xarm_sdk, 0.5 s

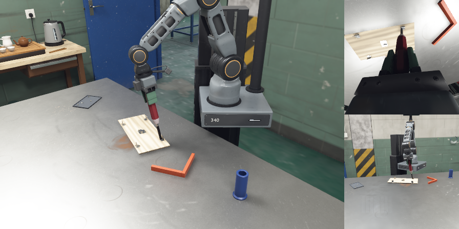R 221 -320 955, 6 21 -98, 86 48 16, 28. Base. Camera 1337 -185 1477, -88 -4 -47, -3 100 -2
arm.set_servo_cartesian([220.8, -319.8, 955.3, 170.9, -8.7, 120.3])
arm.set_gripper_position(257)
base.move(0.0, 0.0, 0.0)

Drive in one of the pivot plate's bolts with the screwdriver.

arm.set_servo_cartesian([208.2, -359.4, 942.5, 161.8, -16.7, 122.4])
arm.set_gripper_position(0)
base.move(0.1, 0.0, 0.0)
